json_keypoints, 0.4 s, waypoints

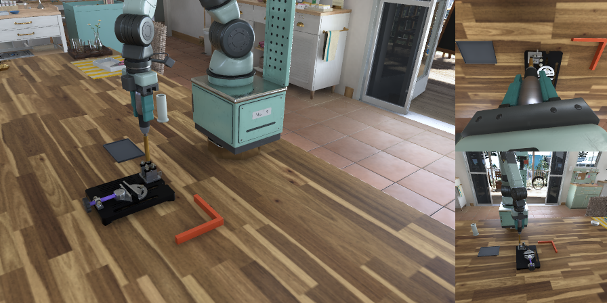R 344 35 221, 0 -1 -100, -18 98 -1, 35. Camera 705 935 613, -51 -71 -47, -81 58 1
{"arm": {"points": [343.2, 36.4, 341.3, 348.6, 8.6, 221.5, 338.7, 62.3, 221.0]}}

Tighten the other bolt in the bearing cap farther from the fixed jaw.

{"arm": {"points": [343.1, 36.2, 337.3, 344.7, 26.1, 217.4, 341.1, 45.8, 217.3]}}
